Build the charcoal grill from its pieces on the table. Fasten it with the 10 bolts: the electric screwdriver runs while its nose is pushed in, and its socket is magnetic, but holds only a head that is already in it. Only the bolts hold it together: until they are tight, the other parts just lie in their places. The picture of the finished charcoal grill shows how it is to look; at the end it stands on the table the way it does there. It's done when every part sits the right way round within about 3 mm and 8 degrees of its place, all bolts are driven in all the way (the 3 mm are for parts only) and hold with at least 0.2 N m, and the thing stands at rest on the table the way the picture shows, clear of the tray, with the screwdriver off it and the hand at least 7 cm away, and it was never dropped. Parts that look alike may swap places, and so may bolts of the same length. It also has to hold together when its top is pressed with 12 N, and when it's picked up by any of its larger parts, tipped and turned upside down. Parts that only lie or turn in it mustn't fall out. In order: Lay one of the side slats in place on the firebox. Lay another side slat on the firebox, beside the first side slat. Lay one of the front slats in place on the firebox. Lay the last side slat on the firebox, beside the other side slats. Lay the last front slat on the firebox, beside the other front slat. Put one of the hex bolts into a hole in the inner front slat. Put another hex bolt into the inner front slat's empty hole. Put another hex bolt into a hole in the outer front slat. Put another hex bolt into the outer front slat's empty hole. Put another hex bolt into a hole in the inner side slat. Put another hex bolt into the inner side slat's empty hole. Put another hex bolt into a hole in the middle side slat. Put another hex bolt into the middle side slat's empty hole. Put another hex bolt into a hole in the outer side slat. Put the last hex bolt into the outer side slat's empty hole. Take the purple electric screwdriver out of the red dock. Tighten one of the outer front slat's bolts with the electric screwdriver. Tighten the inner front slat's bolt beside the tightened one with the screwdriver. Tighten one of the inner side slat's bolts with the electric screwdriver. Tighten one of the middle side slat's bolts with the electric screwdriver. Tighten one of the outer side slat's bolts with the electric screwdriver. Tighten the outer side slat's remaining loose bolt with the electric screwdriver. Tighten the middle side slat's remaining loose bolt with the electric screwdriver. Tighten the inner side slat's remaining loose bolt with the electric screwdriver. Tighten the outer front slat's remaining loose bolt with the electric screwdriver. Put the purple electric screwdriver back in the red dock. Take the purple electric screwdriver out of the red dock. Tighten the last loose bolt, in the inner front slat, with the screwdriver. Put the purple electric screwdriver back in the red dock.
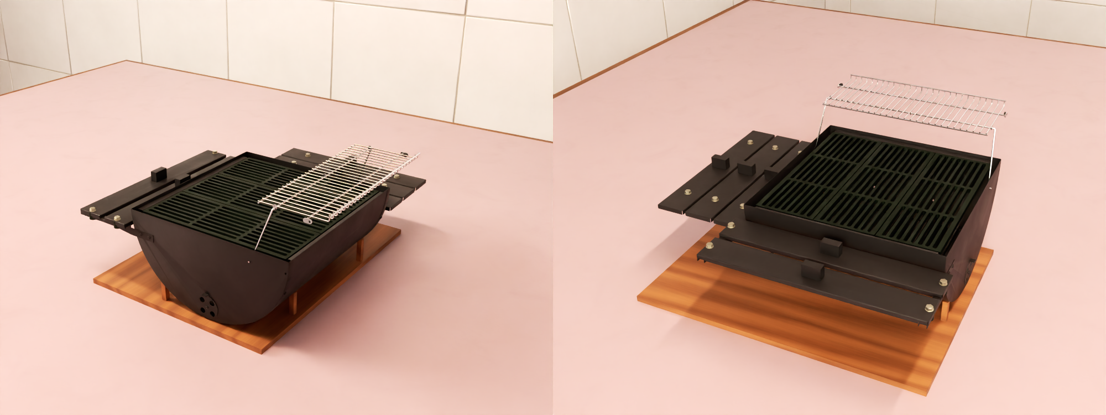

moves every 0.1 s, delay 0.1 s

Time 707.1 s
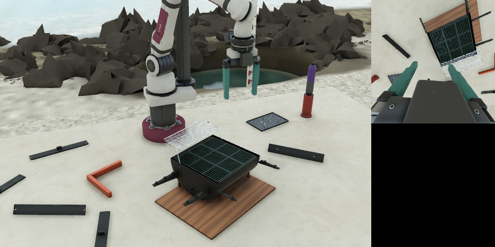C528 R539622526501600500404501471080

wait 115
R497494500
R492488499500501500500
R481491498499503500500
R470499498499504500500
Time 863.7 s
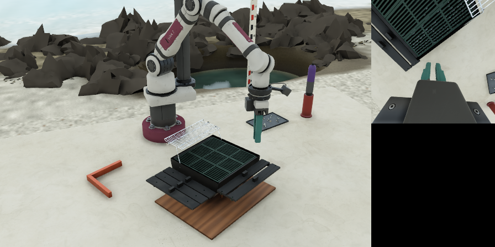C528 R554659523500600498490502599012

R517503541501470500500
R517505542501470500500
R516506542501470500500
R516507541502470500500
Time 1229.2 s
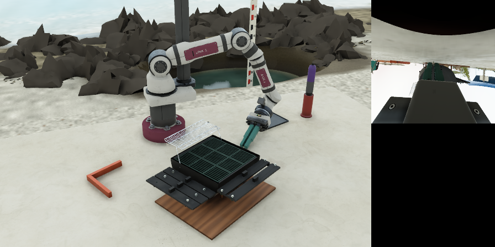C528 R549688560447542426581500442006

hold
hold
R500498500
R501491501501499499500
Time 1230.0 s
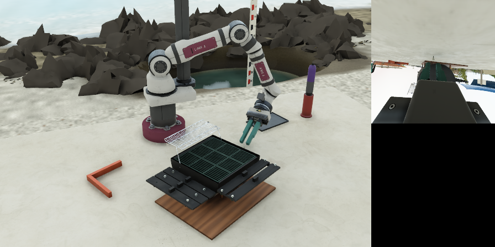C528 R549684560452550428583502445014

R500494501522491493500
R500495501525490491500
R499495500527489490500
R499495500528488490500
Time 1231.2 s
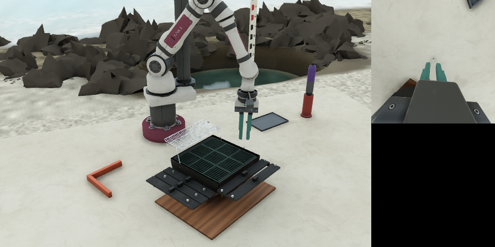C528 R549681560497600493599503488014

R500504500504498499500
R501502500503498499500
R500501500
R500501500500500500500
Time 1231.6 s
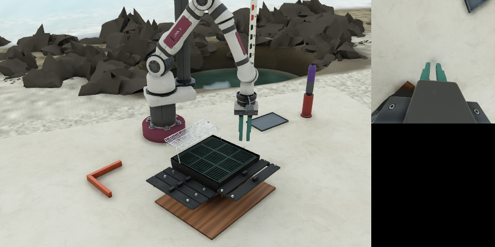C528 R549682560499600500600501491014

R500500500
hold
hold
hold
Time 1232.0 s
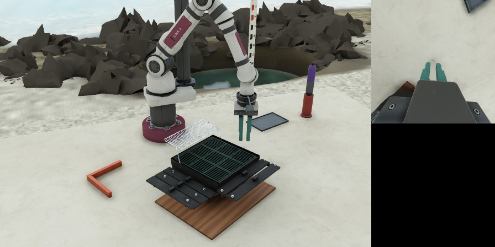C528 R549682560499600500600501491014

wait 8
R500502500
R500506500
R499510500
R500511500
R500510500
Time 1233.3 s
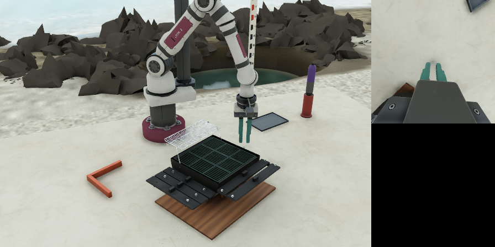C528 R549684560499600500600501491014

R500508500
R500505500
R501503500
R501502500
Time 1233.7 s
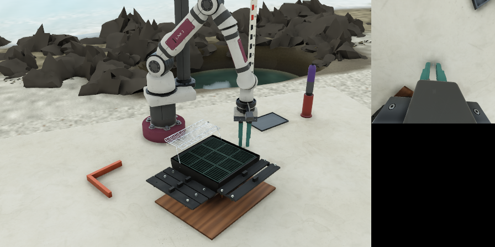C528 R549688560499600500600501491014

hold
R500501499
hold
R500500500500500500497
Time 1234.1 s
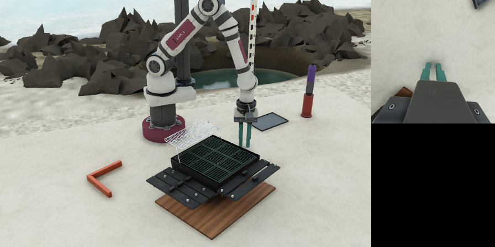C528 R550689560499600500600501491014

hold
hold
R500500500500500500497
hold
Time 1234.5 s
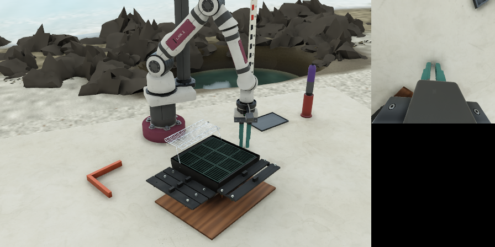C528 R550689560499600500600501491011

R500500500500500500497
hold
hold
R500501500
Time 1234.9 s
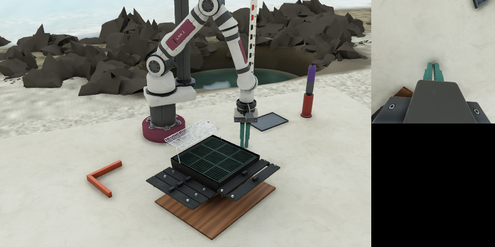C528 R550689560499600500600501491005

R500502500
R499503499500500500507
hold
hold
R500503500
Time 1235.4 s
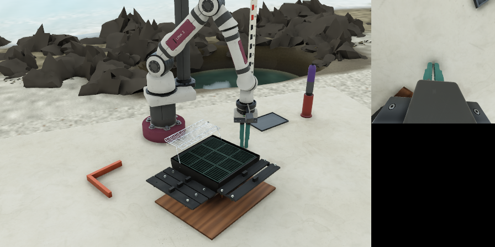C528 R549689560500600501600501491005

hold
hold
hold
hold
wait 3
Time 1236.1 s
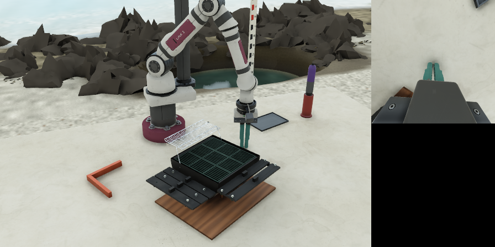C528 R549689560499600500600501491005

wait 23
R500500500500500500504
R499491500
R499479499
R499470497500501500500
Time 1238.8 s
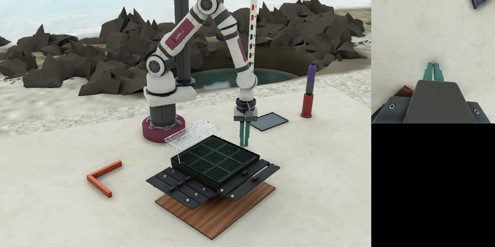C528 R549686560500600500600500491005

R498464493
R495459488500502501500
R491457483500503501500
R487459478500504501500
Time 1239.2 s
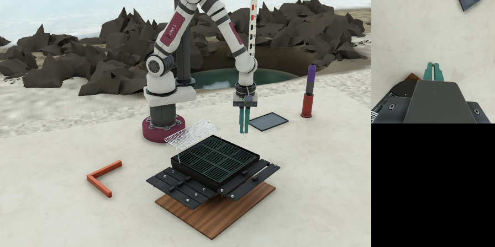C528 R548670556500600500599500488005

R483462473500505501500
R480467468500506501500
R479472465500506501500
R476476462499506501500
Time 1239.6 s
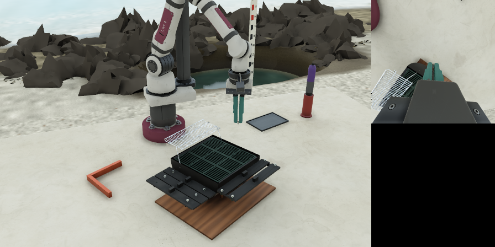C528 R540654544501600501598499481005

R473479461499506502500
R470483461499507502500
R467487461499507501500
R465490461499507501500
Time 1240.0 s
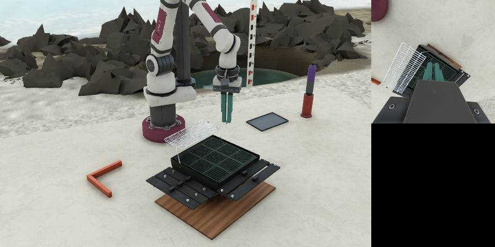C528 R528645527500600501596500471005

R464492463499507501500
R463494464499507501500
R462497465499507501500
R462501466499507502500
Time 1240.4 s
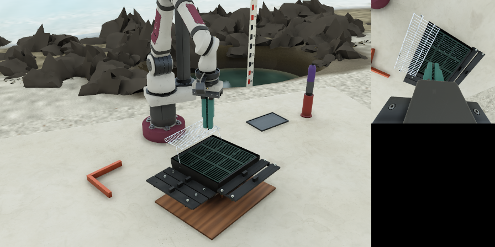C528 R512642511501600501592500462005

R461505467499507502500
R460508469499506501500
R459512472499506501500
R460517474499506501500
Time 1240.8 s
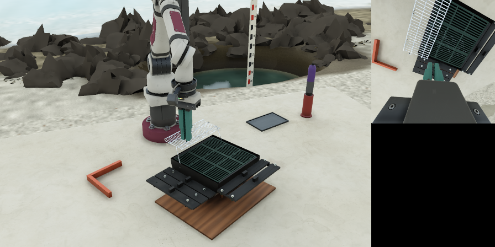C528 R495645498501600501588500453005

R463521476499506501500
R468524480499505501500
R474526485499504501500
R481527490499503501500
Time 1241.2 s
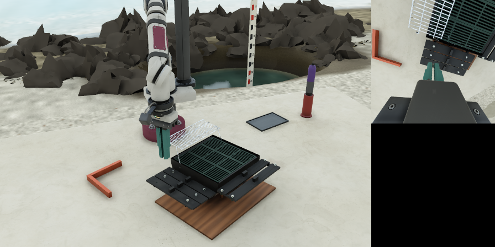C528 R481654489500600501584500446005

R487527493499502501500
R492525495
R495521497499501500500
R498515499
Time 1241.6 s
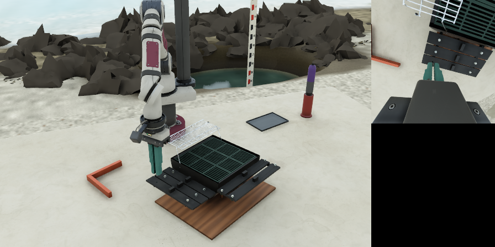C528 R476665486499600501583501444005

R499510500
R500505501
hold
R500500500
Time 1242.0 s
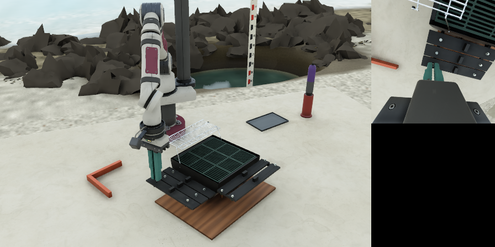C528 R475669486500600500582500443005

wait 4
R500500500500499500490
R500501499500495500500
R500502498500492500500
R500502499500491500500
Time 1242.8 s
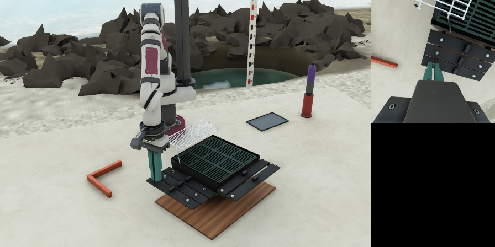C528 R475669486500600500585500448005

R500503500500491500500
R500503500500492500500
R500503500500494500500
R500503500
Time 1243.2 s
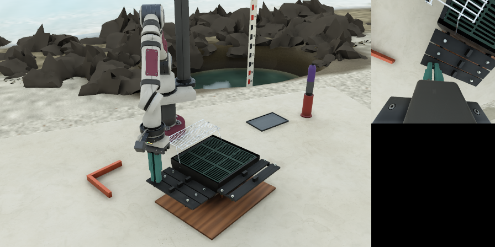C528 R475670486500600500591500459005

R500503500500499500500
R501502500
R501502500
R500502500
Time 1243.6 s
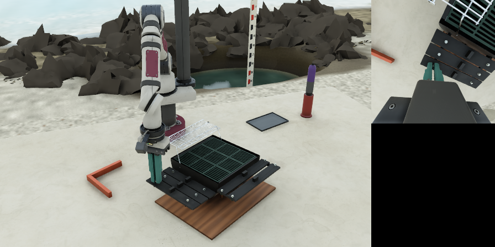C528 R475671486499600501592501460005

R499502500
R500502499
R501502499
R500502500
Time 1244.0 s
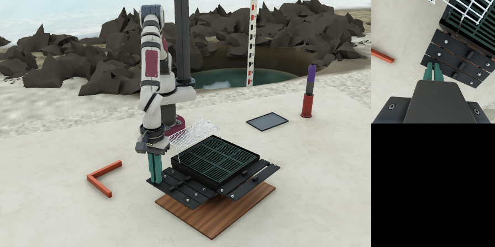C528 R475671486500600501592501460005

hold
hold
hold
hold
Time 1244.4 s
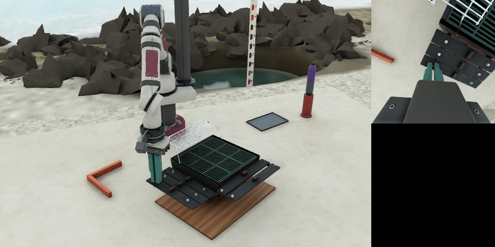C528 R475671486500600500592500460005

hold
hold
hold
hold
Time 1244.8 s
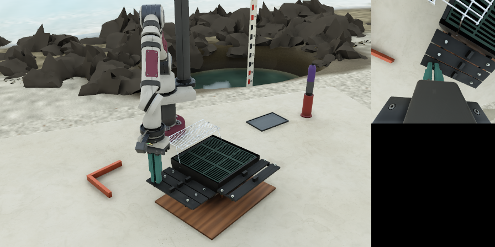C528 R475671486500600500592500460005

hold
hold
R500502500500507500500
R500502500500526500500
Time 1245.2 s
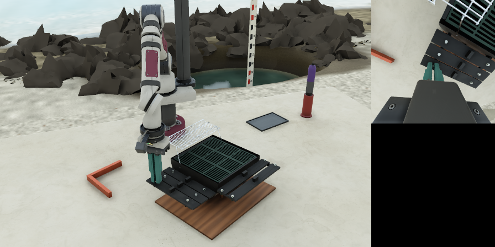C528 R475671486500600500591500459005

R500501500500544500500
R500501500500552500500
R500501500500553500500
R500501500500553500500
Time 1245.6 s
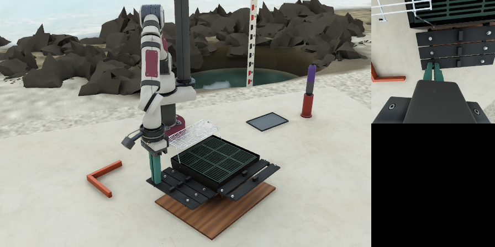C528 R475671486500600501548500412005

R500501500500553500500
R500502500500552500500
R500502500500552500500
R500502500500553500500
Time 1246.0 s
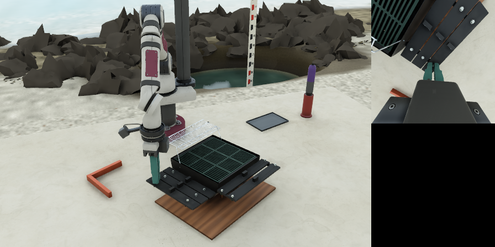C528 R475671486500600500471501404005

R500502500500553500500
R500502500500553500500
R500502499500553500500
R500502500500552500500
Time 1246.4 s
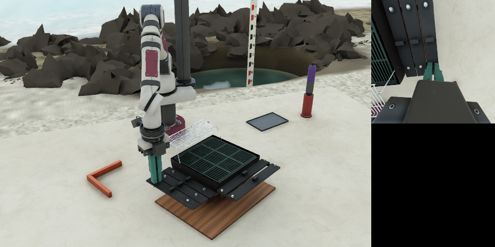C528 R475671486500600500412501453005

R500502500499553500500
R500502500499553500500
R500502500500553500500
R500502500500553500500
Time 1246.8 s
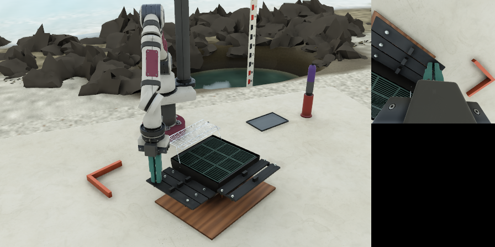C528 R475671487500600499405500531005

R500502500500553499500
R500502500500552499500
R500502500500553500500
R500501500500553500500
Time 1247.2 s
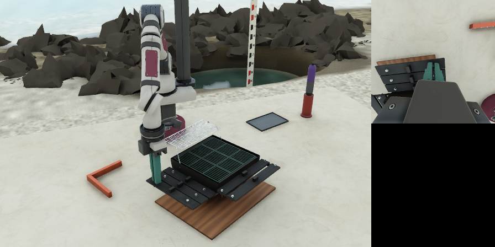C528 R476671486500600500455501589005

R500501500500552500500
R500501500500552500500
R500502500500553500500
R500502500500553500500
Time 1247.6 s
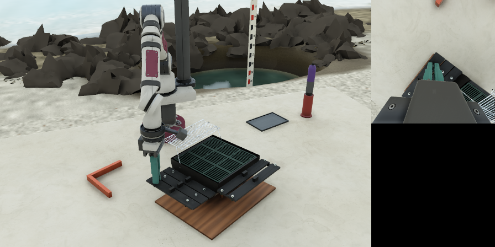C528 R476671486500600500532500595005

R500502500500553500500
R500502500499552500500
R500502500499552500500
R500502500500553500500
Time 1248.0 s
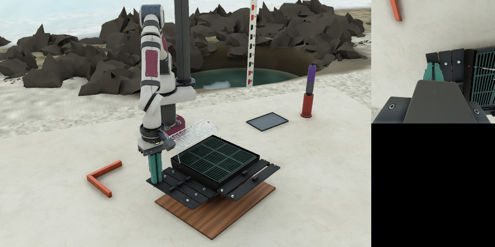C528 R475671486500600499590500544005

R500501500500546500500
R500499500500526500500
R500498500
hold
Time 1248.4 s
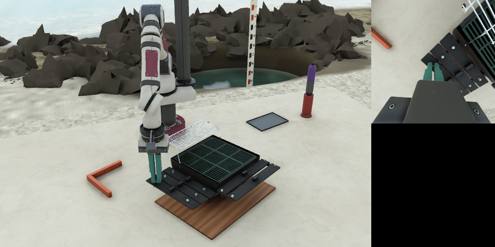C528 R475671486500600500600500492005

hold
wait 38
R500498500500501500514
R500498500500501500505
hold
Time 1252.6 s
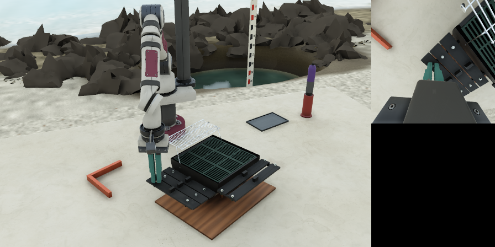C528 R475671486500600500600500491007

hold
hold
hold
R501495500500499500500
R502486501
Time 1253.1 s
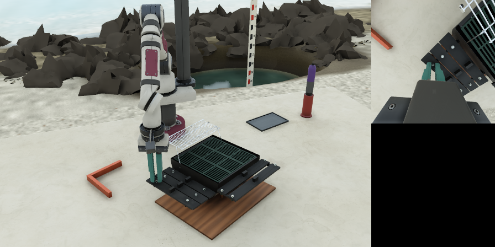C528 R475670486500600500600500491009

R503476504500497500500
R506469507500493500500
R511466511500487499500
R517465516500480499500
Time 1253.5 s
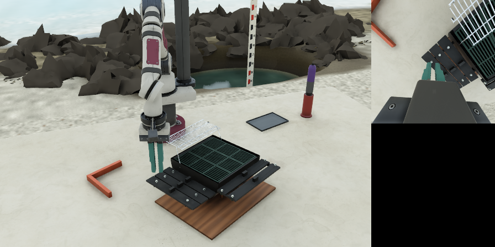C528 R477661487500600499600500497009

R522468521499474499500
R526473524499470498500
R528477525499468498500
R529480526499467498500
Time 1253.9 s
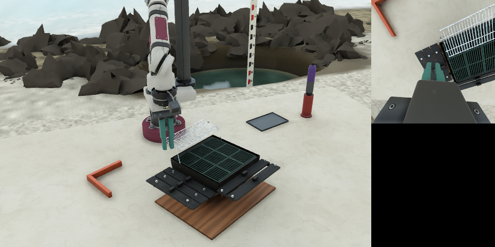C528 R486647496502600497594499533009

R530482527499466497500
R530485527499466497500
R530487527499465498500
R531489527498465498500
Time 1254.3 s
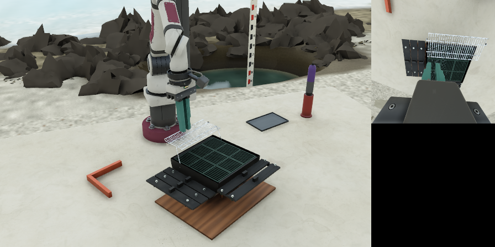C528 R499639507506600495567499575009

R531491527498465497540
R531492528498464497540
R531492529497464497540
R532492530497464497528
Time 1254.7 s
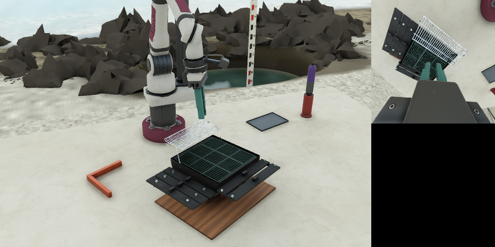C528 R512634519511599495520502598022

R531493530497464497500
R530494529497464497500
R530494528497464496500
R532494529496464496500
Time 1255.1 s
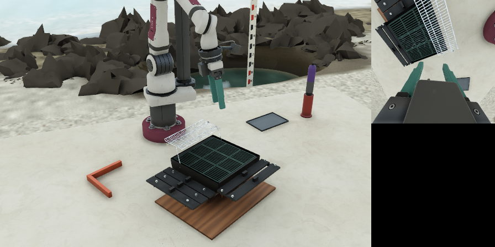C528 R526631532516599496467509594050

R532495529496464496500
R531497530496464496500
R531498530496465496500
R532498530495464495500
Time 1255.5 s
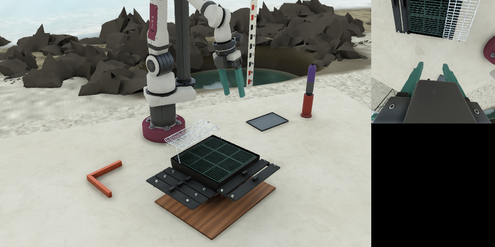C528 R539629544522598499424517563050

R532498529495464495500
R532499530495465495500
R532499530495465495500
R532498530495464494500
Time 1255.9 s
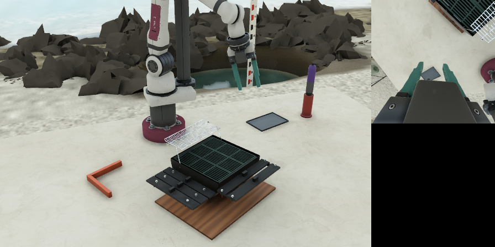C528 R553628557526596504404526514050

R532499529495464494500
R531500529494465493500
R531501529494465493500
R532501529494465493500
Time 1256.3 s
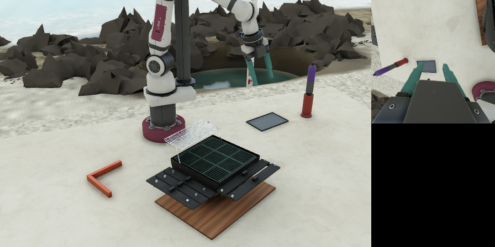C528 R566628570530595510413531461050

R531501529494465492500
R531501530494465491500
R531502530494465491500
R532503529494466491500
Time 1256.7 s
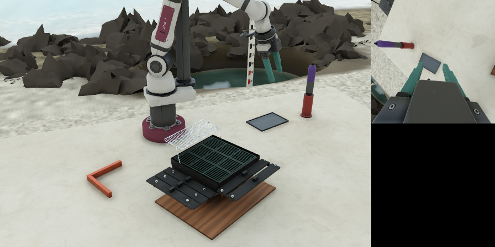C528 R579628582533593517448532421050

R533503529494466491500
R533503530494466490500
R529503527495470491500
R523503521496477492500
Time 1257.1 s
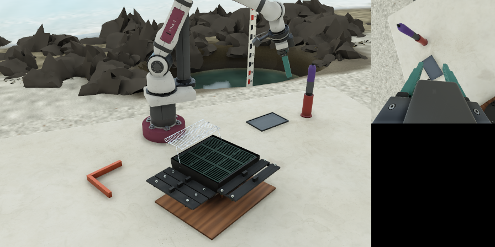C528 R593630595533591525498527404050

R518503516497482493500
R517503513497484494500
R516503514497484494500
R516503514498484494500
